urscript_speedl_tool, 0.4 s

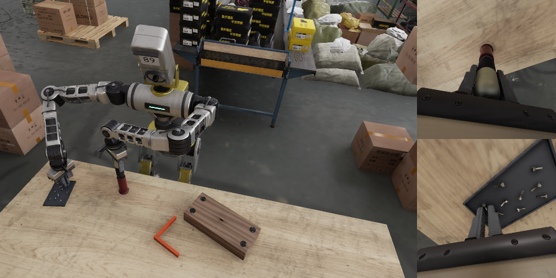R -620 1061 863, -6 100 3, -43 1 -90, 8. L -338 904 844, 0 100 -1, -69 1 73, 36. Base. Camera 1077, 5 65 76, 100 -7 0

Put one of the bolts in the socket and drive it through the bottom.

speedl(in_tool([0.000, 0.000, -0.006, 0.00, 0.00, 0.00]), a=5) # right
rq_move(255) # right
speedl(in_tool([0.000, 0.000, 0.000, 0.00, 0.00, 0.00]), a=5) # left
rq_move(196) # left
set_base([0.000, 0.000, 0.000])
